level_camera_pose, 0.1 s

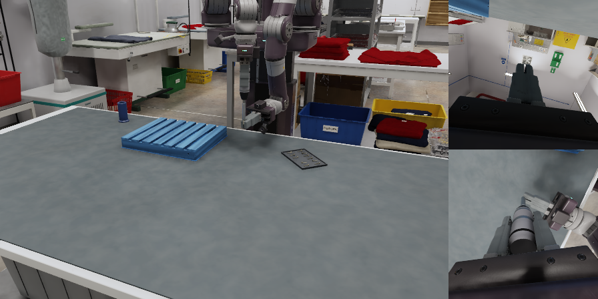R 66 269 1239, 0 100 1, 9 0 100, 34. L 73 418 1249, -61 14 -78, 79 0 -62, 2. Base. Camera 532, 0 38 92, 100 0 0
R517567560500600501509500600034 L518605562439514422579500438002 B500500500

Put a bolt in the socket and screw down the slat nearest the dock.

R517567560500600500528500596000 L518604562439513422579500438000
